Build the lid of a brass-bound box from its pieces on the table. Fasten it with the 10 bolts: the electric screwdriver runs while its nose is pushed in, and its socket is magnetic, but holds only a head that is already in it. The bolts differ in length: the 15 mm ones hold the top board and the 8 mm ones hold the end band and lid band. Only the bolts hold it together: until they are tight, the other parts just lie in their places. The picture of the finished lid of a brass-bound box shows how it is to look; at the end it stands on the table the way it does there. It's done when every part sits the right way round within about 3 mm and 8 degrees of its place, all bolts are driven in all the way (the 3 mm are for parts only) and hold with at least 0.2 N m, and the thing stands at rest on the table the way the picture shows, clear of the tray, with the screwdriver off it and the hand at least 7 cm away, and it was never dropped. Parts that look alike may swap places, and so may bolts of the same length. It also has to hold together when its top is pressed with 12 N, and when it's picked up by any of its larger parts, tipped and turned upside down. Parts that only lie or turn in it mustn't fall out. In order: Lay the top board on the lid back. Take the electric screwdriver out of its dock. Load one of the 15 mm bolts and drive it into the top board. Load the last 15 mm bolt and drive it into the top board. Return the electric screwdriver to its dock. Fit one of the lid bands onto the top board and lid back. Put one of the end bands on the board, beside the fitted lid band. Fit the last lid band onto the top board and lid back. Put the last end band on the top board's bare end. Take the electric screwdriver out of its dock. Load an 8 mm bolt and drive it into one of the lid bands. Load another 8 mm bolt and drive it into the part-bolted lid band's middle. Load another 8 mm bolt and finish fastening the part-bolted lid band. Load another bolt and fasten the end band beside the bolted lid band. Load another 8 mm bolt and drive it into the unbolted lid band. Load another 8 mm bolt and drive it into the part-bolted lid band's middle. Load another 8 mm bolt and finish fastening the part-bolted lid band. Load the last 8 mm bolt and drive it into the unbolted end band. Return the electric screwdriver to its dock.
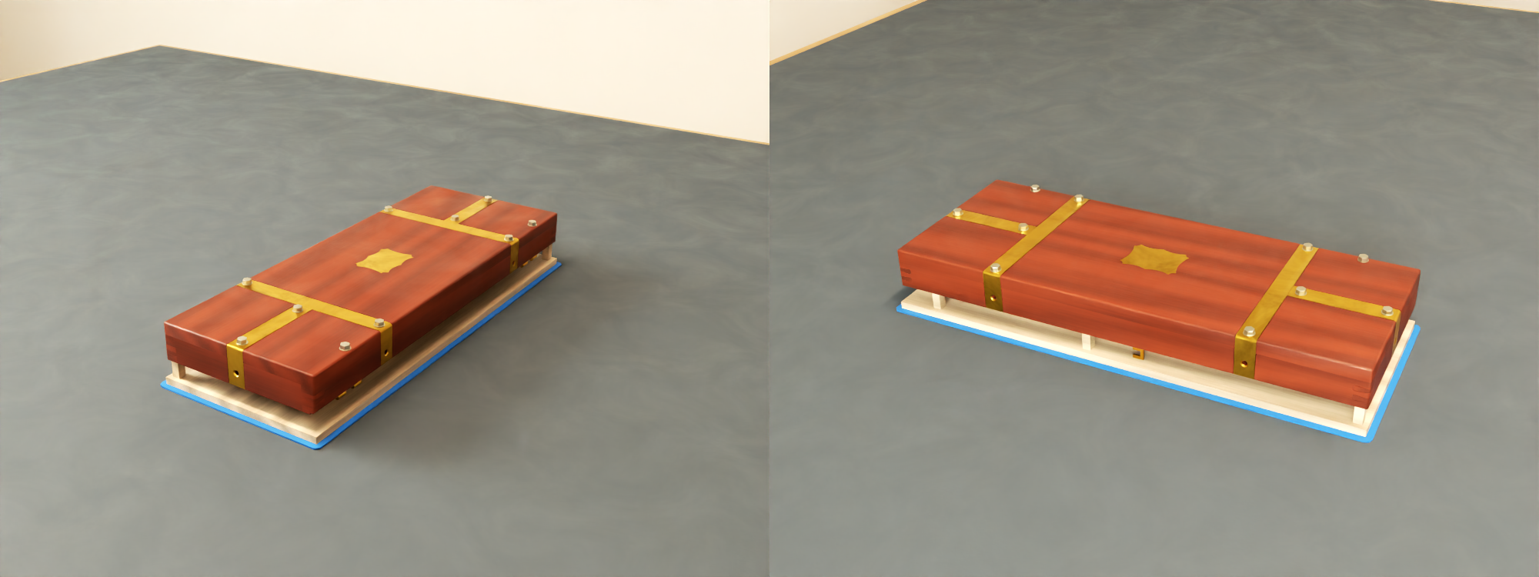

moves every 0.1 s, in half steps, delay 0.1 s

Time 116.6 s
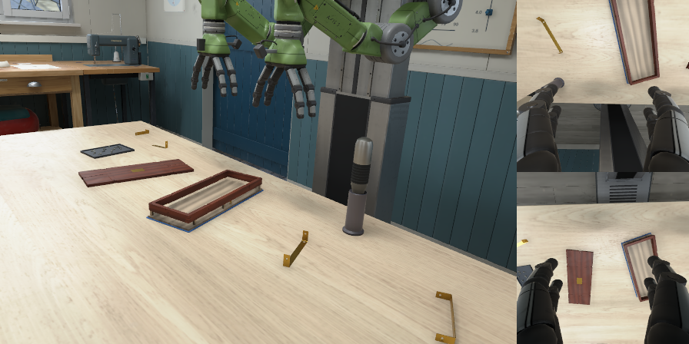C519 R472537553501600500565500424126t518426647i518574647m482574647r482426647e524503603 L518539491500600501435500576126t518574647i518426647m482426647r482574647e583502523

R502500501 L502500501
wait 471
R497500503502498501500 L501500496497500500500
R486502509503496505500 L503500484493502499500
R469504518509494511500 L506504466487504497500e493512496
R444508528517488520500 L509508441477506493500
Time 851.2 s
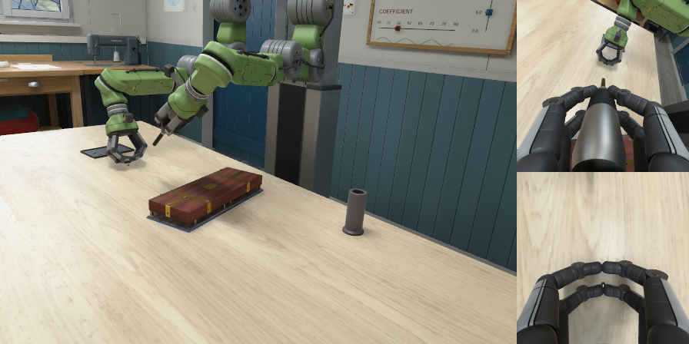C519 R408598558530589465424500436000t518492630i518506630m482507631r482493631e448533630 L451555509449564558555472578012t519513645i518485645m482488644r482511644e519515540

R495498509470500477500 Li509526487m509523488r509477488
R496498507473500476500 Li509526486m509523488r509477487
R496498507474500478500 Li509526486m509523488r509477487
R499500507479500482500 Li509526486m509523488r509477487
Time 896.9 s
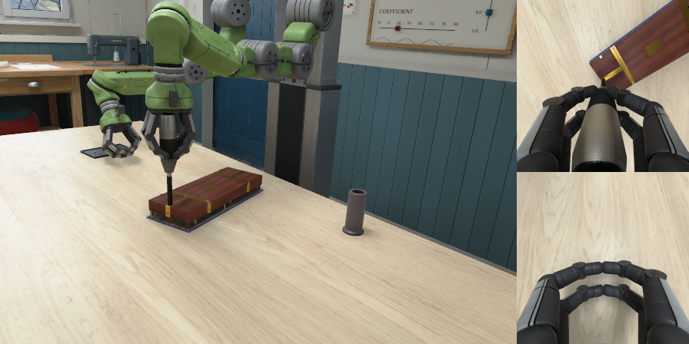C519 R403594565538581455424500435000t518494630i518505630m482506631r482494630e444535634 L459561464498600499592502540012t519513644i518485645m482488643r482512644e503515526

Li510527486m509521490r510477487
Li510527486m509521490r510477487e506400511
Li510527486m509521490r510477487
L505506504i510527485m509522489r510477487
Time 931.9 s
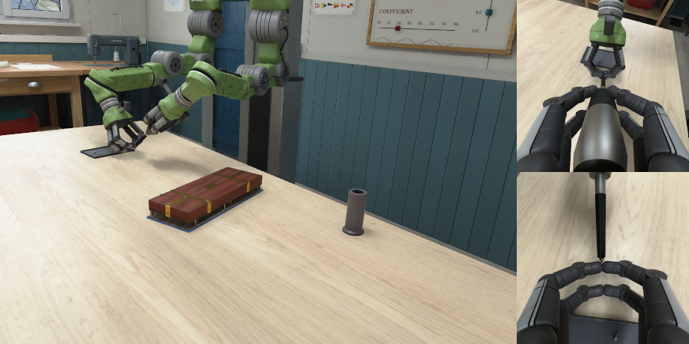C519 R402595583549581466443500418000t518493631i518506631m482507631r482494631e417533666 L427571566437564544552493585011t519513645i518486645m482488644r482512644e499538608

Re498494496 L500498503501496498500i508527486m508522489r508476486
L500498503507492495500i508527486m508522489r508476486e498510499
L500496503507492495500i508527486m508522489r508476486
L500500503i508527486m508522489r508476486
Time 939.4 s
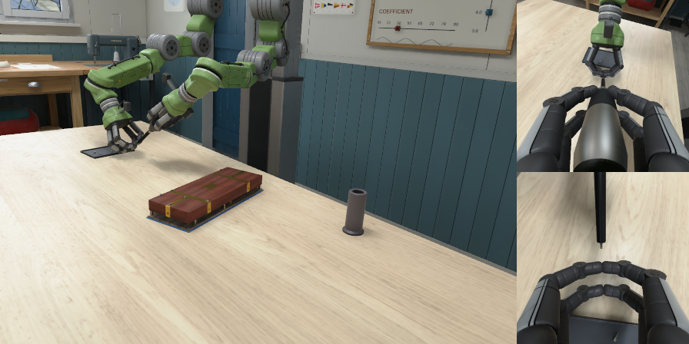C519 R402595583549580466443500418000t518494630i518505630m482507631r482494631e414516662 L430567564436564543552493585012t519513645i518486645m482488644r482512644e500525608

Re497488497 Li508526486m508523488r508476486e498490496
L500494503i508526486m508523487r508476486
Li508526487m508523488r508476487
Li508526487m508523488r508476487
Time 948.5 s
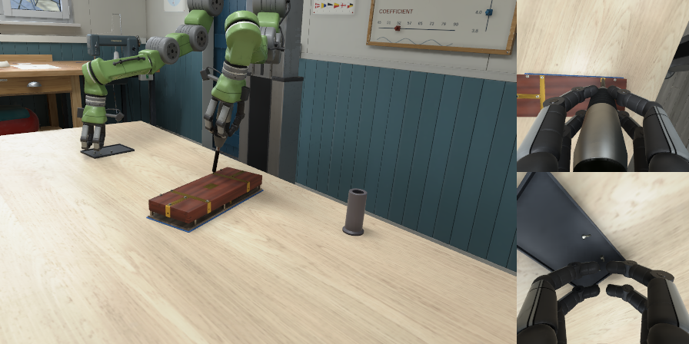C519 R370597584491599491515492401008t518488631i518512631m482512631r482488631e415520656 L482560514481596521550491586012t519513645i518486645m482488644r482512644e504507577

L504496501i508526487m508523488r508476487
Li508526487m508523488r508476487
L503496503i508526487m508523488r508476487
L498494509495500496500i508526487m508523488r508476487
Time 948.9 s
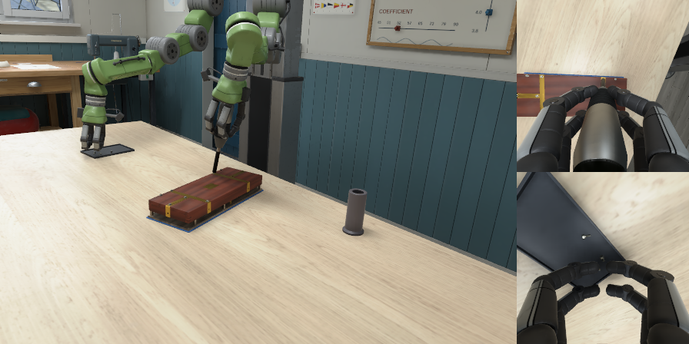C519 R370597584491599491515492401008t518488631i518512631m482512631r482488631e415520656 L483560513481596521550491586012t519513645i518486645m482488644r482512644e504507577

L489492519488500490500i508526487m508523488r508476487
L482490527482500484500i508526487m508523488r508476487
L479490530480500483500i508526487m508523488r508476487
L481492528480500483500i508526487m508523488r508476487
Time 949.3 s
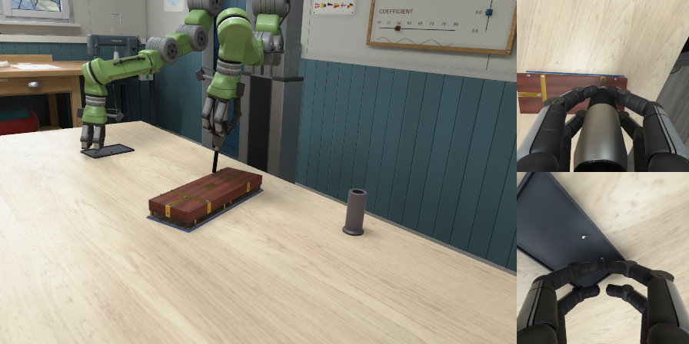C519 R370597584491599491515492401008t518488631i518512631m482512631r482488631e415520656 L480560516489599511549496587012t519513645i518486645m482488644r482512644e502510583

L482494527482500484500i508526487m508523488r508476487
L487494521488500490500i508526487m508523488r508476487
Li508526487m508523488r508476487
Li508526487m508523488r508476487
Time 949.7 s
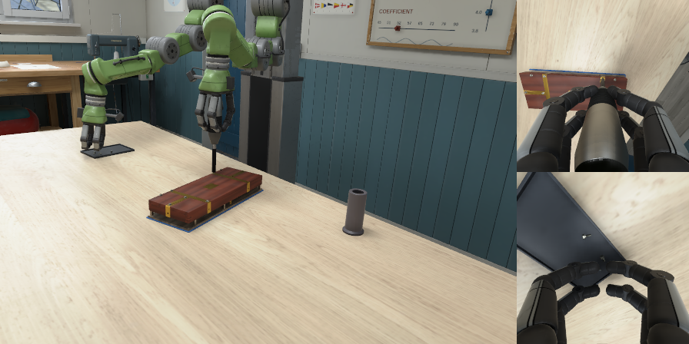C519 R370597584491599491515492401008t518488631i518512631m482512631r482488631e415519655 L477559521498600500549501587012t519513645i518486645m482488644r482512644e499516592

Li508526487m508523488r508476487
Li508526487m508523488r508476487
Li508526487m508523488r508476487
Li508526487m508523488r508476487
Li508526487m508523488r508476487
Li508526487m508523488r508476487
Li508526487m508523488r508476487
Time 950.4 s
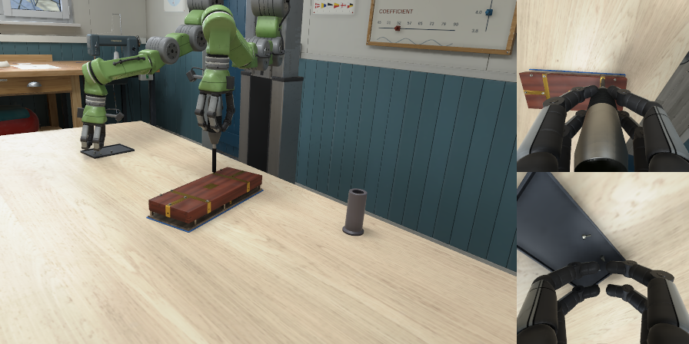C519 R370597584491599491515492401008t518488631i518512631m482512631r482488631e415519655 L477559520498600500549501587012t519513645i518486645m482488644r482512644e499516592

Li508526487m508523488r508476487
Li508526487m508523488r508476487
Li508526487m508523488r508476487
Li508526487m508523488r508476487
Li508526487m508523488r507476487
Li508526487m508523488r507476487
Li508526487m508523488r507476487
Li508526487m508523488r507476487
Li508526487m508523488r507476487
Li508526487m508523488r507476487
Li508526487m508523488r507476487
Li508526487m508523488r507476487
Li508526487m508523488r507476487
Li508526487m508523488r507476487
Li508526487m508523488r507476487
Li508526487m508523488r507476487
Li508526487m508523488r507476487
Li508526487m508523488r507476487
Li508526487m508523488r507476487
Li508526487m508523488r507476487
Li508526487m508523488r507476487
Li508526487m508523488r507476487
Li508526487m508523488r507476487
Li508526487m508523488r507476487
L500498503i508526487m508523488r507476487
L499500502i508526487m508523488r507476487
L497504503i508526487m508523488r507476487
L499506504i508526487m508523488r507476487
Li508526487m508523488r507476487
L500506503i508526487m508523488r507476487
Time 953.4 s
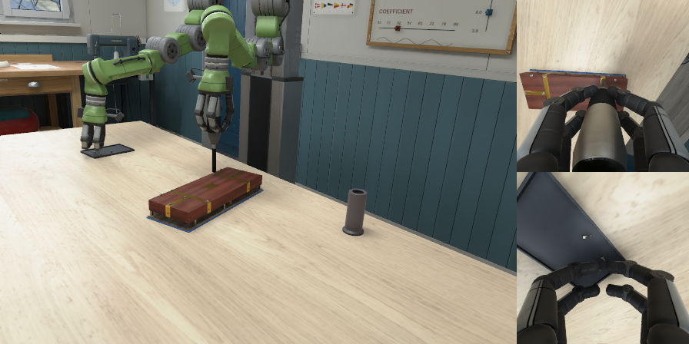C519 R370597585491599491515492401008t518488631i518512631m482512631r482488631e415519655 L477559520498600500549501587012t519513645i518486645m482488644r482512644e499516592

Li508526487m508523488r507476487
Li508526487m507523488r507477487
L503506503i508526487m507523488r507477487
Li508526487m507523488r507477487
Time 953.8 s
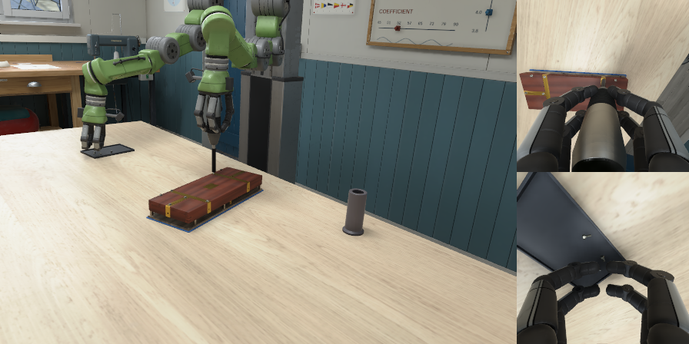C519 R370597585491599491515492401008t518488631i518512631m482512631r482488631e415519655 L477560520498600500549501587012t519513645i518486645m482488644r482511644e499516592

L502504504i508526487m507523488r507477487
Li508526487m507523488r507477487
L500506506i508526487m507523488r507477487
Li508526487m507523488r507477487
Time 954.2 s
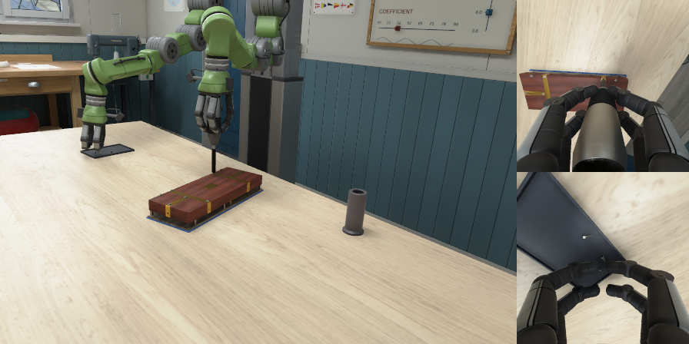C519 R370597585491599491515492401008t518488631i518512631m482512631r482488631e415519655 L477560520498600500549501587012t519513645i518486645m482488644r482511644e499516592

Li508526487m507523488r507477487
L500506503i508526487m507523488r507477487
L500508503i508526487m507523488r507477487
Li508526487m507523488r507477487
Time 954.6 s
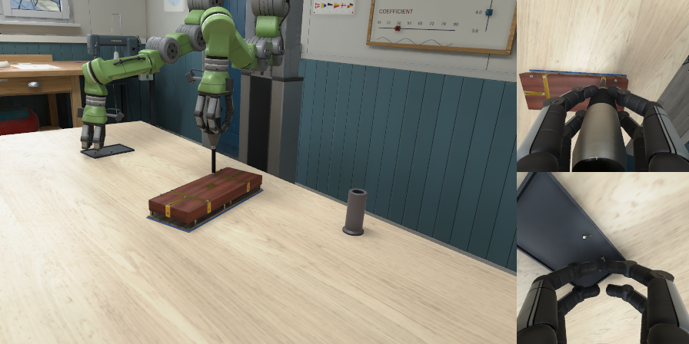C519 R370597585491599491515492401008t518488631i518512631m482512631r482488631e415519655 L477560520498600500549501587012t519513645i518486645m482488644r482511644e499516592

L503506503i508526487m507523488r507477488
Li508526487m507523488r507477488
L503506505i508526487m507523488r507477488
Li508526487m507523488r507477488
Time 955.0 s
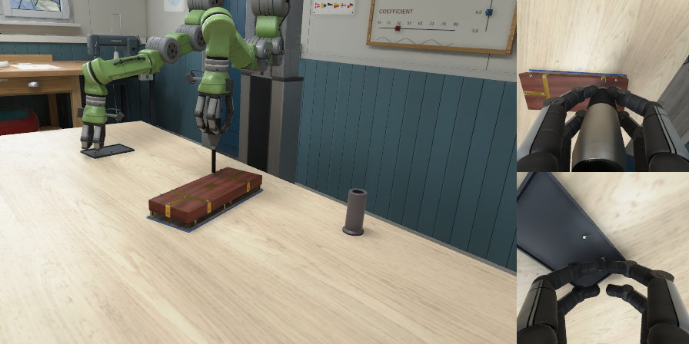C519 R370597585491599491515492401008t518488631i518512631m482512631r482488631e415519655 L477560520498600500549501587011t519513645i518486645m482488644r482511644e499517592

L502508504i508526487m507523488r507477488
Li508526487m507523488r507477487
Li508526487m507523488r507477488
Li508526487m507523488r507477488
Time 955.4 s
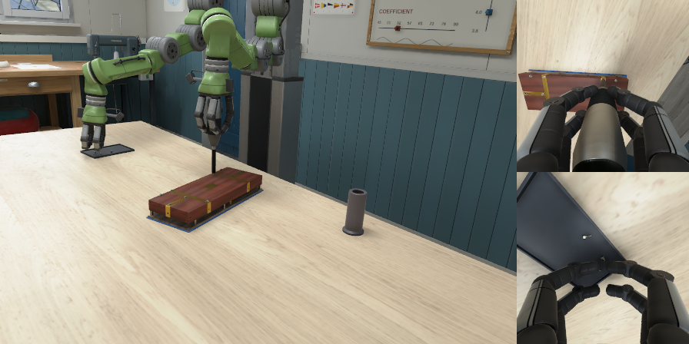C519 R370597585491599491515492401008t518488631i518512631m482512631r482488631e415519655 L477561520498600500549501587011t519513645i518486645m482488644r482511644e499517592

Li508526487m507523488r507477488
Li508526487m507523488r507477488
L502506504500500497500i508526487m507523488r507477488
Li508526487m507523488r507477488
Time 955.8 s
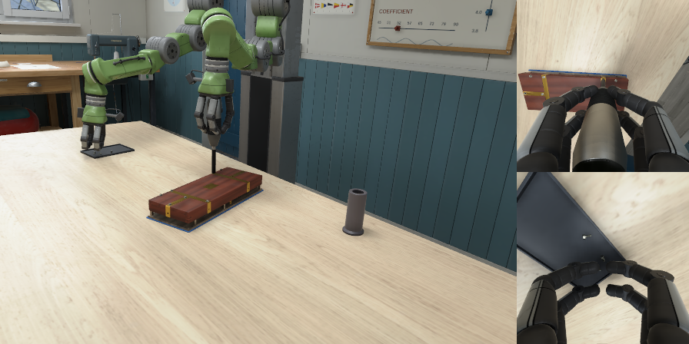C519 R370597585491599491515492401008t518488631i518512631m482512631r482488631e415519655 L477561520498600500549501587011t519513645i518486645m482488644r482511644e499517592

Li507526487m507523488r507477487
L500508503i507526487m507523488r507477487
Li507526487m507523488r507477487
L502506504i507526487m507523488r507477488
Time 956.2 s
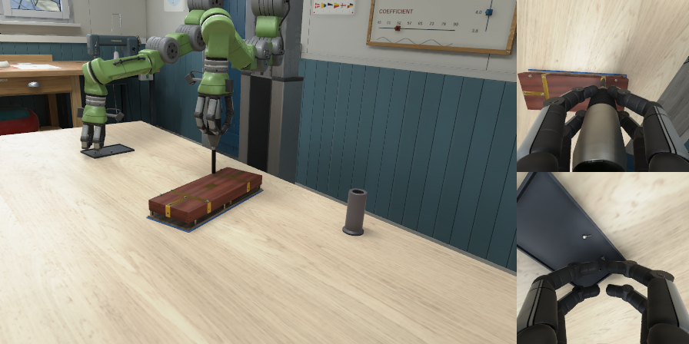C519 R370597585491599491515492401008t518488631i518512631m482512631r482488631e415519655 L477561520498600500549501587011t519513645i518486645m482488644r482511644e499517592

Li507526487m507523488r507477488
Li507526487m507523488r507477488
L502508504i507526487m507523488r507477488
Li507526487m507523488r507477488
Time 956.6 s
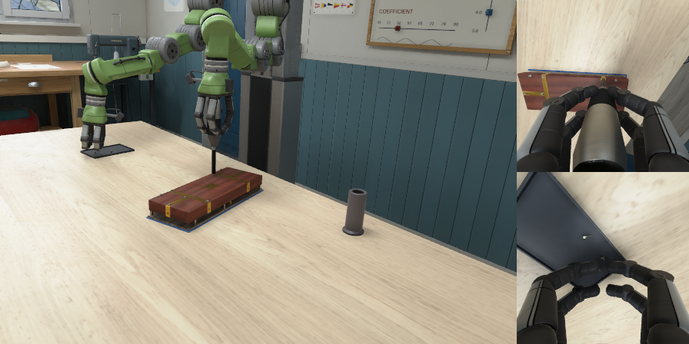C519 R370597585491599491515492401008t518488631i518512631m482512631r482488631e415519655 L477561520498600500549501587011t519513645i518486645m482488644r482512644e499517592

Li507526487m507523488r507477488
Li507526487m507523488r507477487
Li508526487m507523488r507476487
Li508526487m507523488r507477487
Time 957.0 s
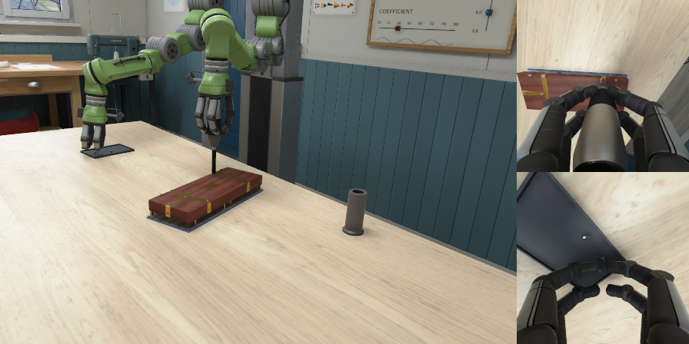C519 R370597585491599491515492401008t518488631i518512631m482512631r482488631e415519655 L477561520498600499549501587011t519513645i518486645m482488644r482512644e499517592

Li508526487m507523488r507477487
Li508526487m507523488r507477487
Li508526487m507523488r507477487
Li508526487m507523488r507477487
Li508526487m507523488r507477487
Li508526487m507523488r507477487
Li508526487m507523488r507477487
Li508526487m507523488r507477487e504392517
Li508526487m508523488r507477487
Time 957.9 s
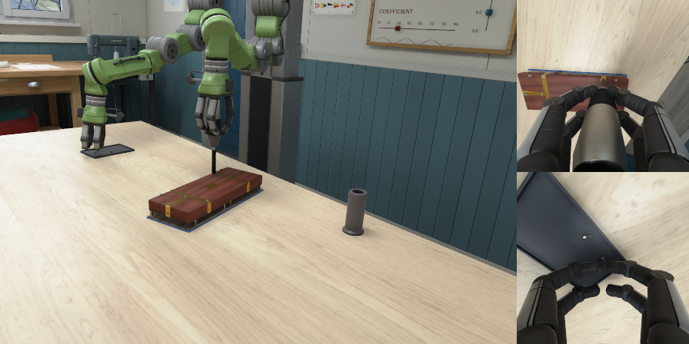C519 R370597585491599491515492401008t518488631i518512631m482512631r482488631e415519655 L477561520498600500549501587011t519513645i518486645m482488644r482512644e499517592

L503508505t497482491i508526487m508523488r507477488
L502500507i508526487m508523488r507477488
L502494504i508526487m508523488r507476487e498510499
L500490503i508526487m508522488r508476487
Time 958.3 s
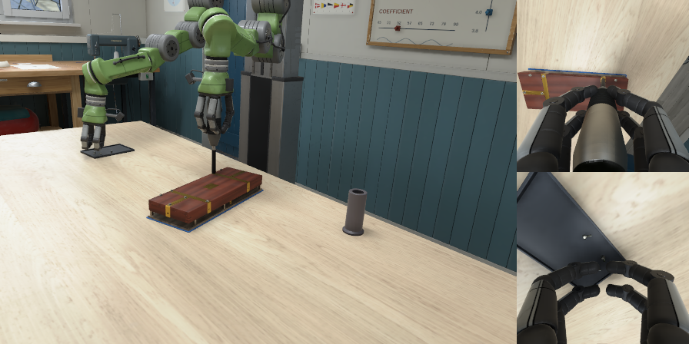C519 R370597585491599491515492401008t518488631i518512631m482512631r482488631e415517655 L477560520499600500548501587011t519513645i518485645m482488644r482512644e500503594

L500488503i508526487m508523488r508476487
L500484503i508526487m508523488r508476487e498504499
Re497488495 Li508526487m508523488r508476487
L500488506i508526487m508523488r508476487
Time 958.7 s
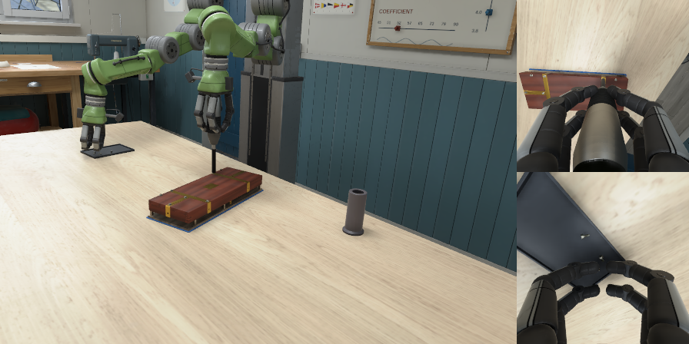C519 R370597584491599491515492401008t518488631i518512631m482512631r482488631e415519655 L477559520499600500549501587011t519513645i518485645m482488644r482512644e499504594

Li508526487m508523488r508476487
Li508526487m508523488r508476487
Li508526487m508523488r508476487
Li508526487m508523488r508476487
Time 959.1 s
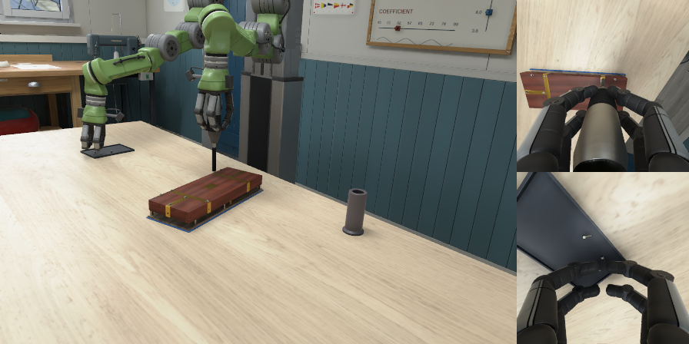C519 R370597584491599491514492401008t518488631i518512631m482512631r482488631e415517655 L477559520499600500549501587011t519513645i518485645m482488644r482512644e499504594

Li508526486m508523488r508476487
Li508526486m508523488r508476487
Li508526486m508523488r508476487
Li508526486m508523488r508476487
Li508526486m508523488r508476487
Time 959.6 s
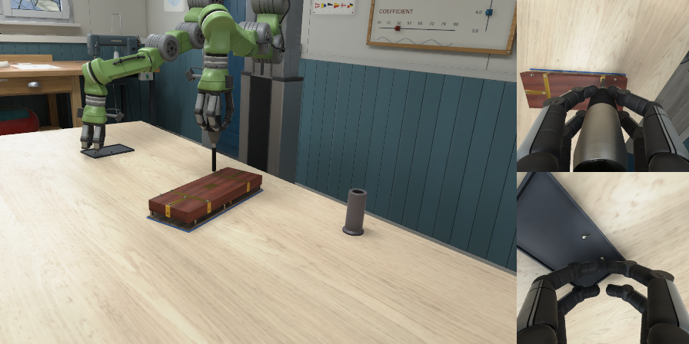C519 R370597584491599491515492401008t518488631i518512631m482512631r482488631e415517655 L477559520499600500549501587011t519513645i518485645m482488644r482512644e499504594

Li508526486m508523488r508476487
Li508526486m508523488r508476487
Li508526486m508523488r508476487
Li508526486m508523488r508476487
Li508526486m508523488r508476487
Li508526486m508523488r508476487
Li508526486m508522488r508476487
Li508526486m508522488r508476487
Li508526486m508522488r508476487
Li508526486m508522488r508476487
Li508526486m508522488r508476487
Li508526487m508522489r508476487
Li508526487m508522489r508476487
Li508526486m508522488r508476487
Li508526486m508522488r508476487
Li508526486m508522488r508476487
Li508526487m508522489r508476487
Li508526487m508522489r508476487
Li508526486m508522488r508476487
R500504503500502500500 Li508526486m508522488r508476487
R500510500 Li508526486m508522488r508476487
R500512500 Li508526487m508522489r508476487
R502510501 Li508526487m508522489r508476487
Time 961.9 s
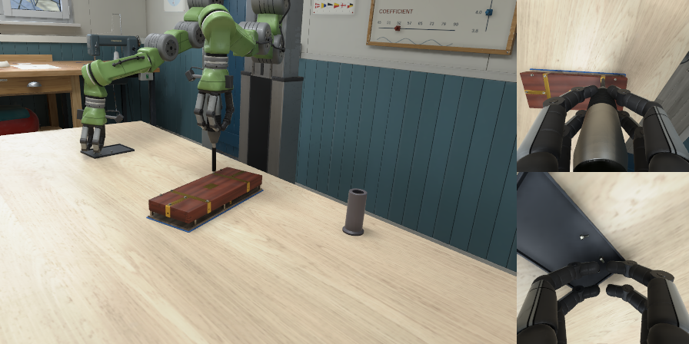C519 R370599584491599491514492401008t518488631i518512631m482512631r482488631e415517654 L477559520499600500549501587011t519513645i518485645m482488644r482512644e499504594

R500506503 Li508526486m508522488r508476487
R502504504 Li508526486m508522488r508476487
Li508526486m508522488r508476487
Li508526486m508522488r508476486
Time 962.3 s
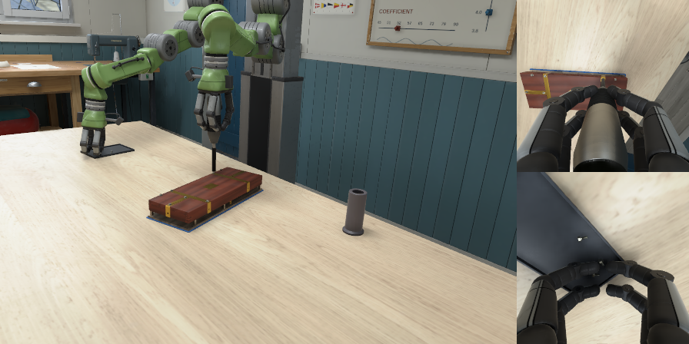C519 R370600584491599491514492401008t518488631i518512631m482512631r482488631e414517653 L477559520499600500549501587011t519513645i518485645m482488644r482512644e499504594

Li508526486m508522488r508476486
Li508526486m508522489r508476487
Li508526486m508522489r508476487
Rt500504500i500496500m500497500r500503500 Li508526486m508522489r508476487
Rt500506500i500495500m500495500r500505500 Li508526486m508522488r508476486
Ri500495500m500495500r500505500 Li508526486m508522488r508476486
Rt500505500i500495500m500495500r500505500 Li508526486m508522489r508476487
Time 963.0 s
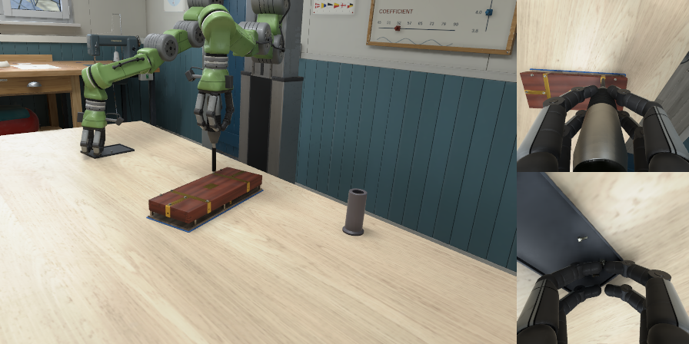C519 R370600584490599491514492401000t518493631i518509631m482509631r482491631e414517653 L477559520499600500549501587011t519513645i518485645m482488644r482512644e499504594

Rt500500499i500498499m500499499r500501499 Li508526486m508522489r508476487
Rt500501498i500496497m500497498r500503498 Li508526486m508522489r508476487
Li508526486m508522489r508476487
Rt500503499i500496498m500496499r500504499 Li508526486m508522489r508476487
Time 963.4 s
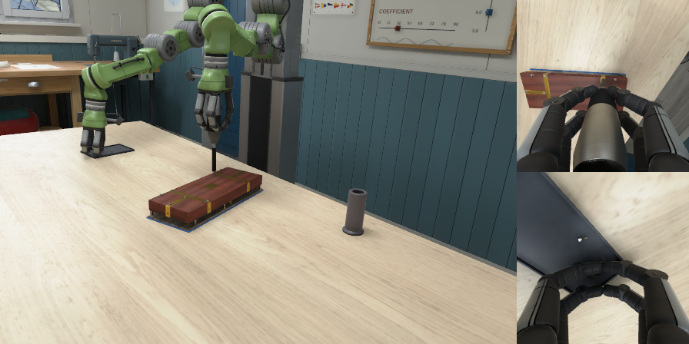C519 R370600584491599491514492401000t518493630i518507631m482506630r482493630e414517653 L477559520499600500549501587011t519513645i518485645m482488644r482512644e499504594

Rt500503499m500497499r500503499 Li508526486m508522489r508476487
Li508526486m508522489r508476487
Li508526486m508522489r508476487
Li508526486m508522489r508476487
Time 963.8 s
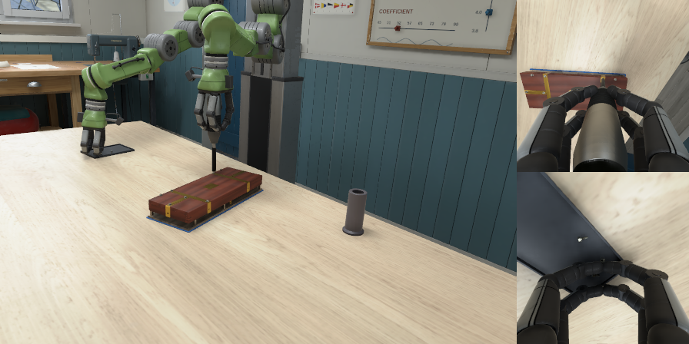C519 R370600584490599491514492401000t518494631i518507631m482506631r482493631e414517653 L477559520499600500549501587011t519513645i518485645m482488644r482512644e499504594

Li508526486m508522489r508476487
Li508526486m508522489r508476487
Li508526486m508522489r508476487
Li508526486m508522489r508476487
Li508526486m508522489r508476487
Li508526486m508522489r508476487
Li508526486m508522489r508476487
Li508526486m508522489r508476487
Li508526486m508522489r508476487
Li508526486m508522489r508476487
Li508526486m508522489r508476487
Li508526486m508522489r508476487
Li508527486m508522489r508476487
Li508527486m508522489r508476487
Li508527486m508522489r508476487
Li508527486m508522489r508476487
Lt497483491i508527486m508522489r508476487
Li508527486m508522489r508476486
Li508527486m508522489r508476486
Li508527486m508522489r508476486
Li508527486m508522489r508476486
Li508527486m508522489r508476486
Li508527486m508522489r508476486
Li508527486m508522489r508476486
Li508527486m508522489r508476486
Li508527486m508522489r508476486
Li508527486m508522489r508476486
L500492503i508527486m508522489r508476486e500508497
R500496503 L500488503i508527486m508522489r508476486
R500494503 L496484507502500504500i508527486m508522489r508476486
